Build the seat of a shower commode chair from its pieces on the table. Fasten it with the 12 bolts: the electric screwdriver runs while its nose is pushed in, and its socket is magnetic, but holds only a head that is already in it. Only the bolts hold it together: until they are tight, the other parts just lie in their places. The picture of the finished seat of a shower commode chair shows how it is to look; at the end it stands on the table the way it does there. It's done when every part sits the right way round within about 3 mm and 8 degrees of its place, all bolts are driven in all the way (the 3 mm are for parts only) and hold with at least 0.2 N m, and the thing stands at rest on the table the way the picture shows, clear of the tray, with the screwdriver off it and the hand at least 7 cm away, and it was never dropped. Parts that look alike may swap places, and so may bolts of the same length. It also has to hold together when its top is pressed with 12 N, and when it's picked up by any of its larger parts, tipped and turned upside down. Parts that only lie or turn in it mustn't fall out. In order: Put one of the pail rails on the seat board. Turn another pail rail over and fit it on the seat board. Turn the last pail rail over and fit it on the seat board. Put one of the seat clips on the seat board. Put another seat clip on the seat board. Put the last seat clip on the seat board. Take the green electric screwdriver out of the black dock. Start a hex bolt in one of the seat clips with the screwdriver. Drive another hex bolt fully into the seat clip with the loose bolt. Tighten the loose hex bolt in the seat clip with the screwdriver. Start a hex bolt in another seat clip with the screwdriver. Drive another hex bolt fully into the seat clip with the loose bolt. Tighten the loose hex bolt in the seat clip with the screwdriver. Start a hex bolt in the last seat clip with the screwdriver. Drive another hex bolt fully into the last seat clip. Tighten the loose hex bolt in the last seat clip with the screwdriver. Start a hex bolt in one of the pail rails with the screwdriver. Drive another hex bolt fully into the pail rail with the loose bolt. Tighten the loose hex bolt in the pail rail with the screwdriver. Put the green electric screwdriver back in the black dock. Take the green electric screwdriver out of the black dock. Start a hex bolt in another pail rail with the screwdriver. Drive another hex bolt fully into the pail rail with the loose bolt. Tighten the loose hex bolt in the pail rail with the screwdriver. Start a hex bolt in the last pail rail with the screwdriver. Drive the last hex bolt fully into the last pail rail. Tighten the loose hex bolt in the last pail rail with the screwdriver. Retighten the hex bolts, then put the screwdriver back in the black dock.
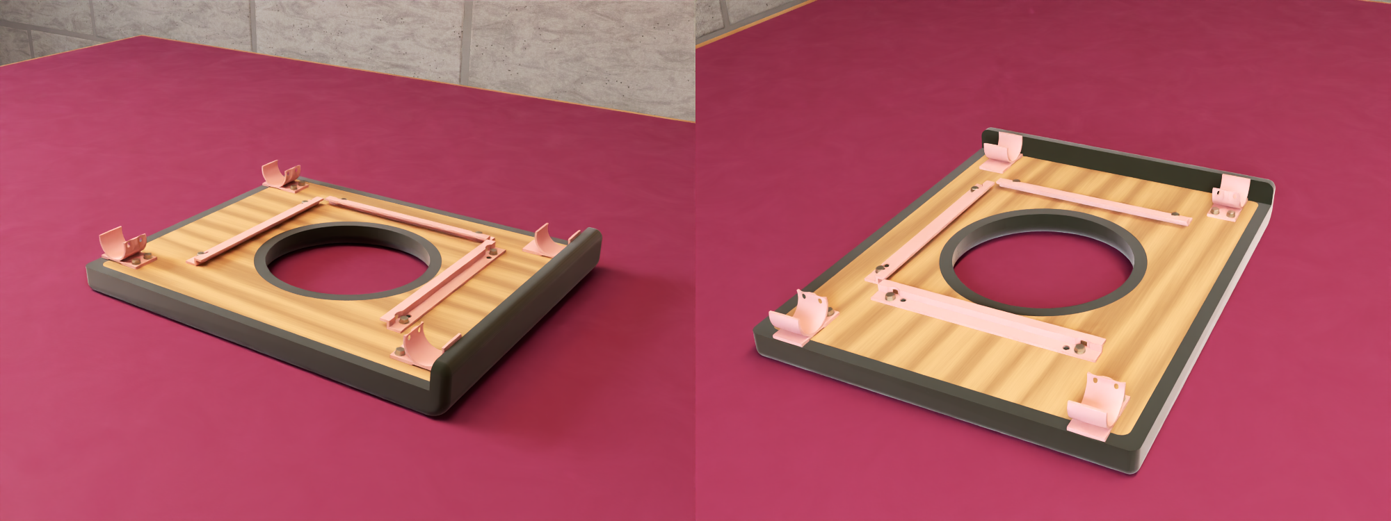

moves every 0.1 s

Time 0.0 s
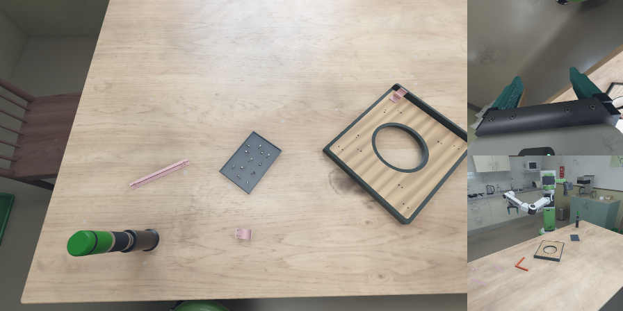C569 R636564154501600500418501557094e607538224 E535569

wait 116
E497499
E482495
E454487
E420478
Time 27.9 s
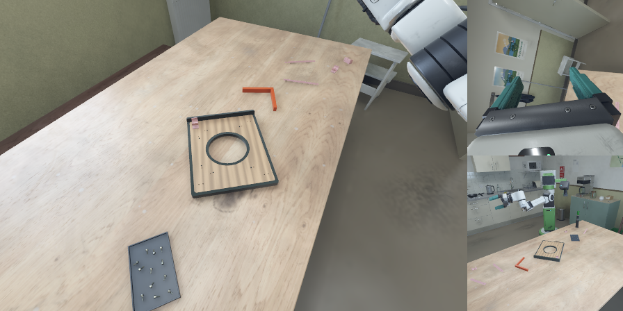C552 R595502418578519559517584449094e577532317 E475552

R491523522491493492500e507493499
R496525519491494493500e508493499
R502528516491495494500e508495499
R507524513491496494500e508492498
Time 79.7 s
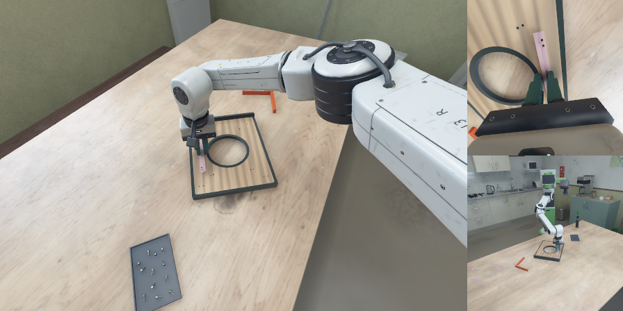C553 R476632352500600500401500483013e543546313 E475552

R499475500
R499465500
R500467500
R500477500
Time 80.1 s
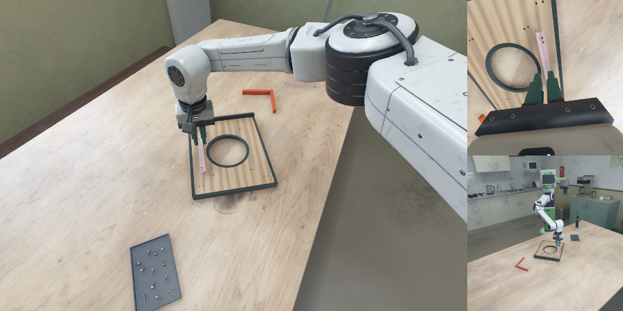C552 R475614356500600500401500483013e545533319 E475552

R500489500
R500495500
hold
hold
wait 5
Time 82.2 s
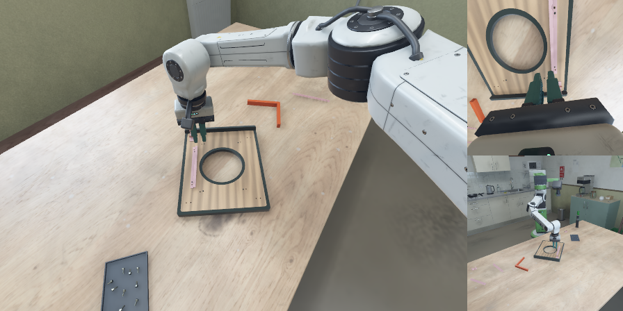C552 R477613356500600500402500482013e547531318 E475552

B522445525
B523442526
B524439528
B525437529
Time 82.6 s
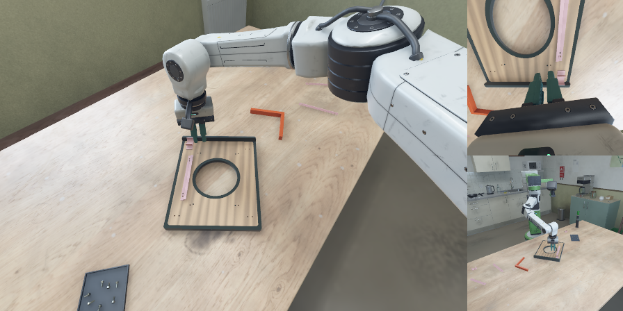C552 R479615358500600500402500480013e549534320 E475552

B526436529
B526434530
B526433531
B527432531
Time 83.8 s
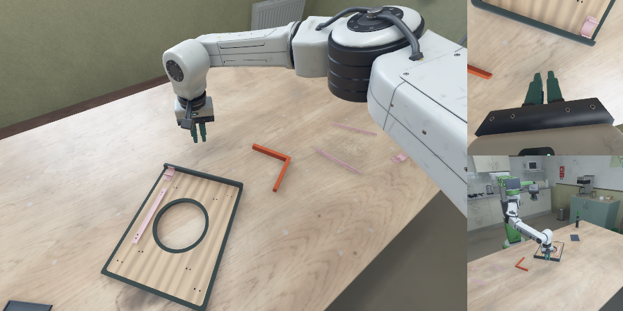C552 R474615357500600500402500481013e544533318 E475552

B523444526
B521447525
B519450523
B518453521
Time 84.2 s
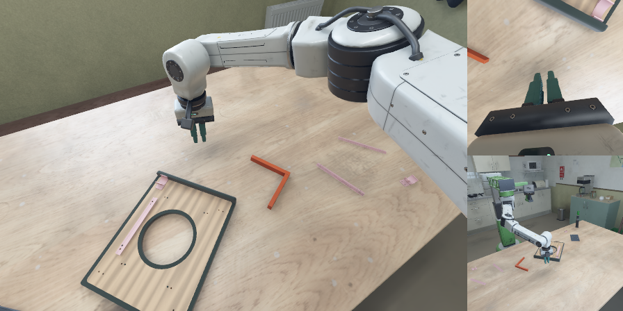C552 R474615356500600500402500481013e544534318 E475552

B517457519
B515462518
B513466516
B511470513
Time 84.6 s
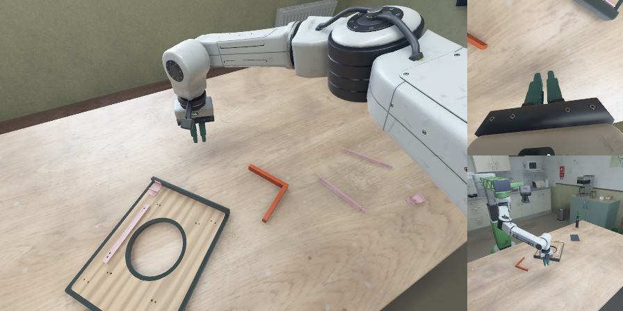C552 R474615358500600500402500482013e544534320 E475552

B509475511
B507481509
B505486507
B504490504
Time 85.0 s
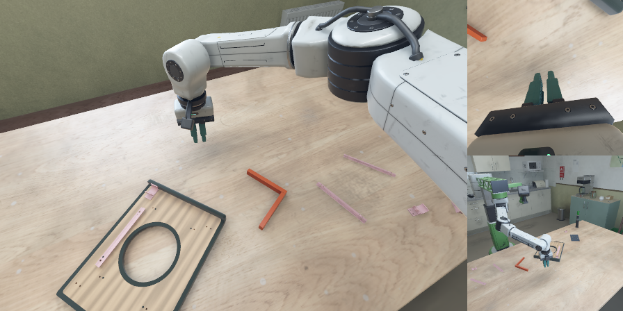C552 R478614358500600500402500482013e548533321 E475552

hold
hold
hold
hold
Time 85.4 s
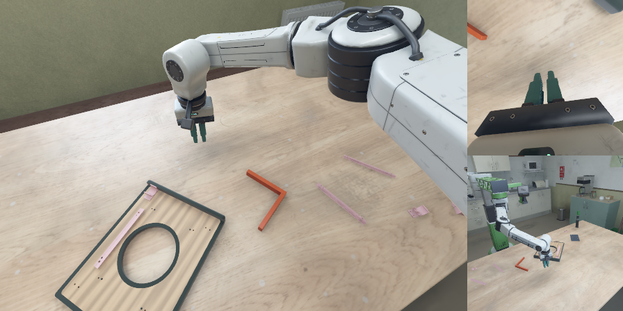C552 R473616354500600500402500483013e543535317 E475552

hold
hold
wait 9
E486505
E458515
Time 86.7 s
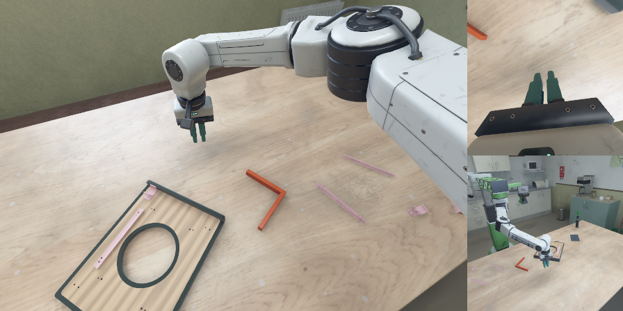C552 R472616354500600500402500482013e543535317 E474552

E425527
E402535
E398536
E415529
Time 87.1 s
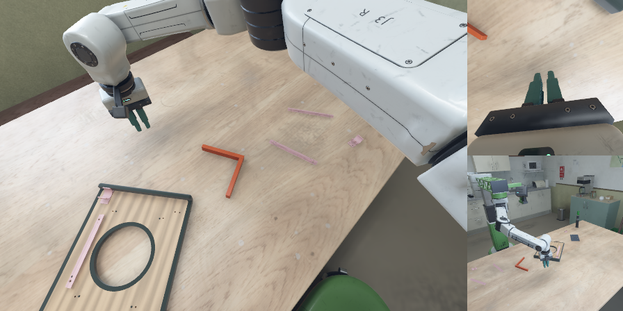C559 R436616347500600500412500453013e514535334 E453560

E447518
hold
hold
hold
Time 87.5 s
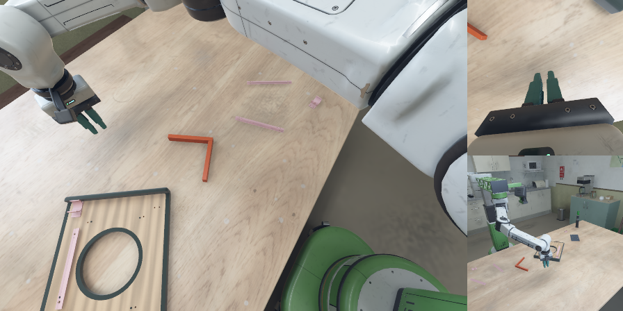C563 R412609328500600500425500434013e491528333 E443563

hold
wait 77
R500499500500500500532
R501492500500501500500
R504484500500503500500
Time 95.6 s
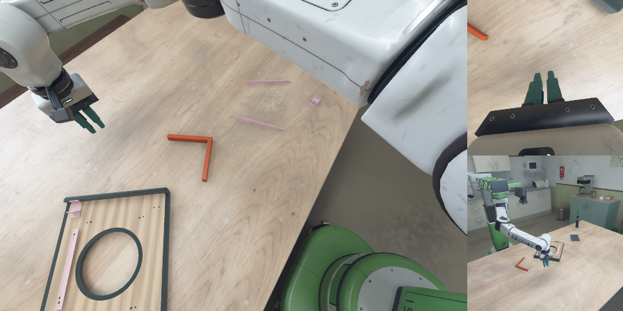C563 R412607328500600500425500434013e491527333 E443563

R513483502500509500500
R523488505500517500500
R536495508500526500500
R545499509500533500500
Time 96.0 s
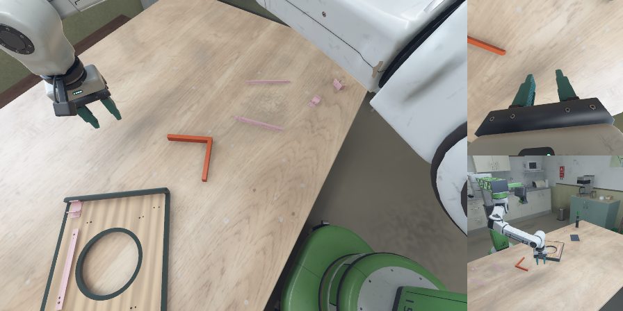C563 R423603330500600501409500459045e500522340 E443563

R551500510499536500500
R552500510499537500500
R552500510500538499500
R552500510500538499500
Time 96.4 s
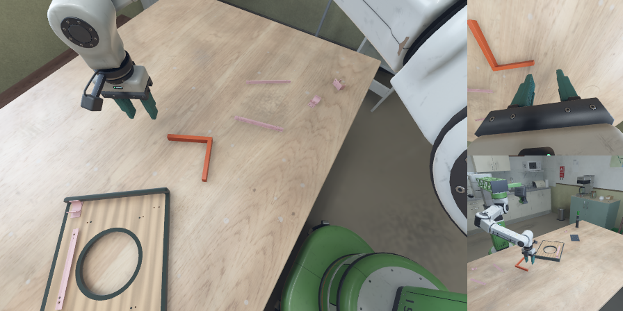C563 R445603334500600501401500512045e519516349 E443563

R551499510499538500500
R550499510499538500500
R549499508499538499500
R550498508500538499500
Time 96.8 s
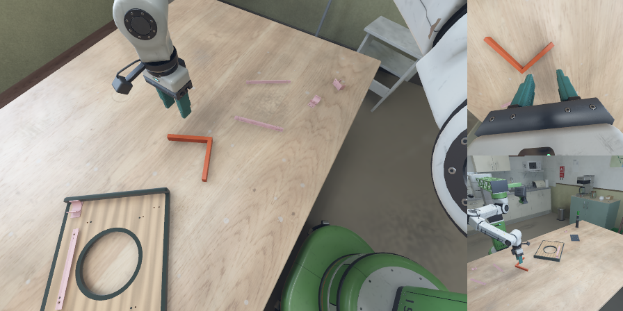C563 R467603338501600500423501563045e538511352 E443563

R551499509500538500500
R552499510500538500500
R552500510499538500500
R552500511500538499500
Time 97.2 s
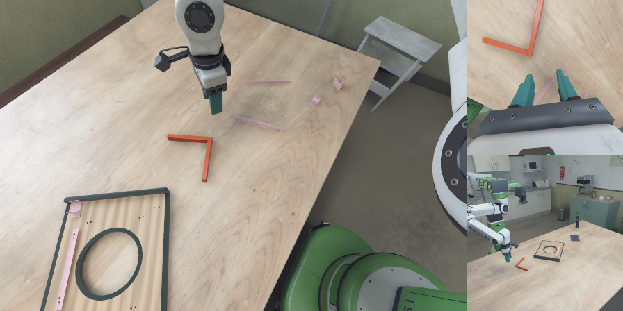C563 R489603342500600500469501595045e558506352 E443563

R551500511500537499500
R550499510500537500500
R545501508500533500500
R538505507500527500500
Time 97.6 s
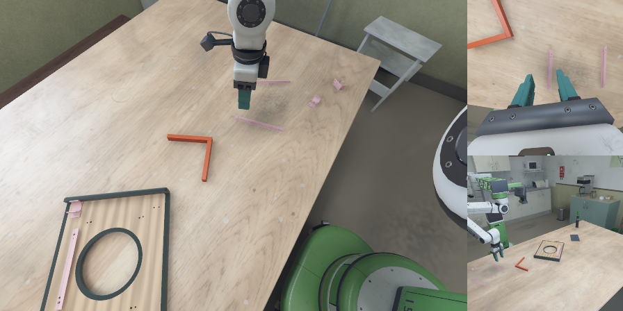C563 R509603346500600500519500598045e577501347 E443563

R524514505499518500500
R514522503499510499500
R505522501500504499500
R501516500
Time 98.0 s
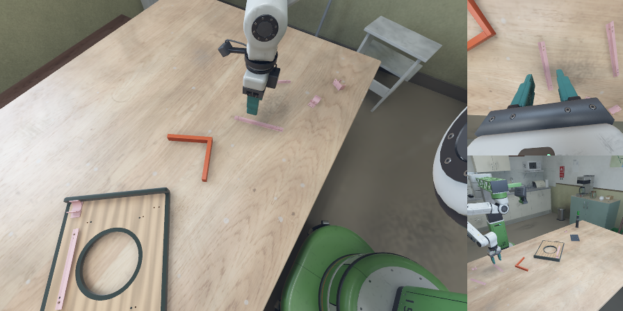C563 R514611347501600499532501595045e582505346 E443563

R500509500
hold
R500500500
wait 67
R500500500500500500497
R501502500
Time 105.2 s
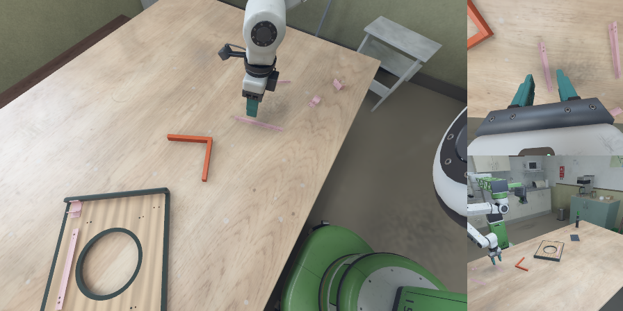C563 R514613347501600499532501595045e581507347 E443563

R502505500
R504512500500500501497
R506520499
R508525499500500500497
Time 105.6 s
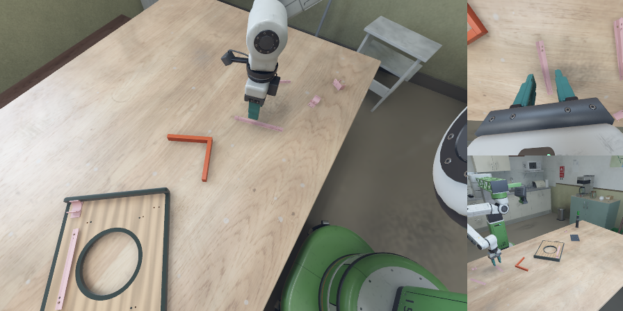C563 R516618347500600499532501595040e582511347 E443563

R509527498
R507522499500500500497
R505514499
R503507499501499500497
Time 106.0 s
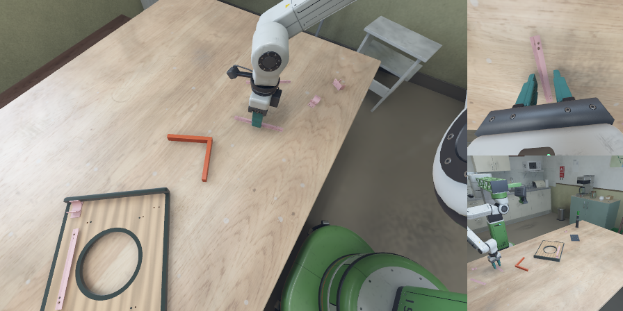C563 R519627347501600499532501595034e583517347 E443563

R501502499
R500500500500500500497
hold
R500499500500500500497
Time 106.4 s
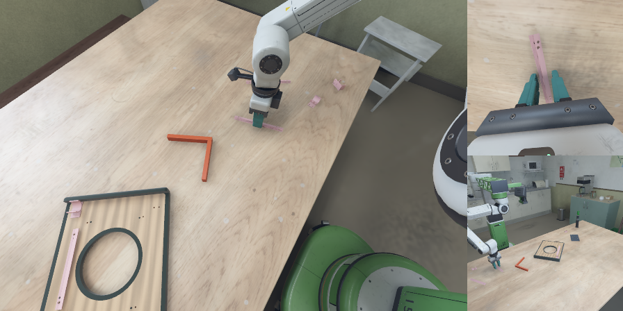C563 R519628346501600499532501595028e583517347 E443563

hold
R500500500500500500497
R500500500
R500500500500500500497
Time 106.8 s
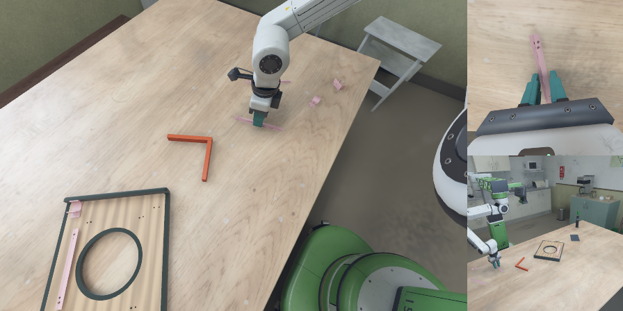C563 R519628346501600499532501595022e583517347 E443563

hold
R500500499500500500497
hold
R500501500
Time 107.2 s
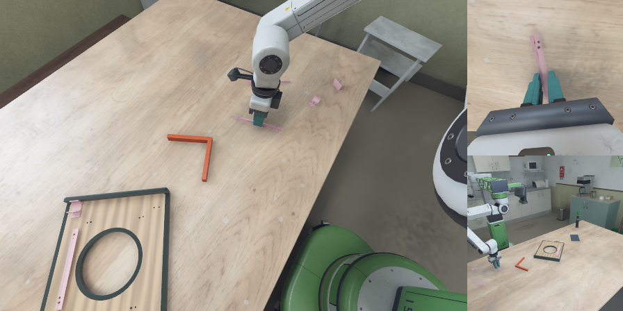C563 R519628346501600499532501595016e583517347 E443563

R500502500
R500503500
R500503500
R500503500500500500503
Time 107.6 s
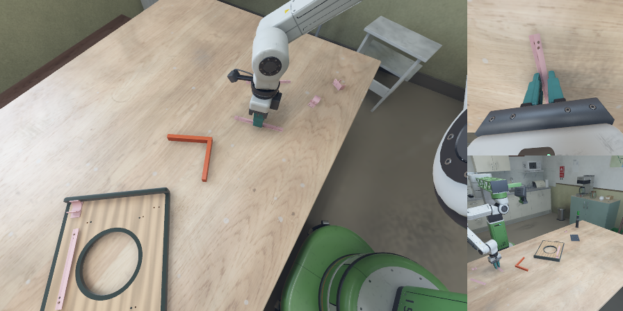C563 R519629346501600499532501595016e582518347 E443563

R500503500
R500502500
R500502500
R500502500500500500503
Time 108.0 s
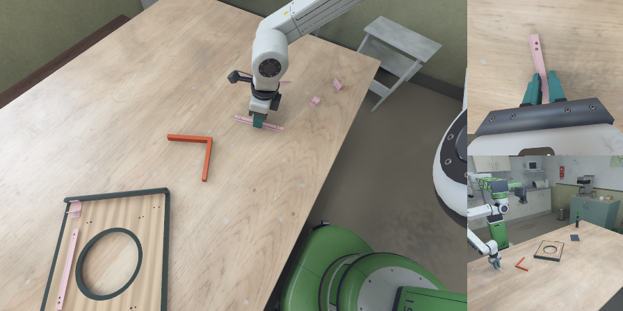C563 R519630346501600499532501595019e582519348 E443563

R500500500500500500497
hold
hold
hold
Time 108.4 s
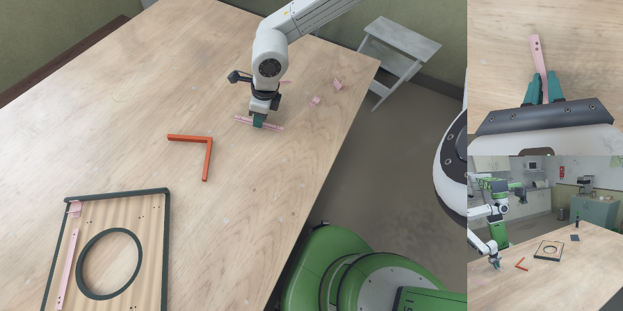C563 R519630346501600499532501595016e582519348 E443563

hold
hold
hold
R500500500500500500503
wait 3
R500499499500500500497
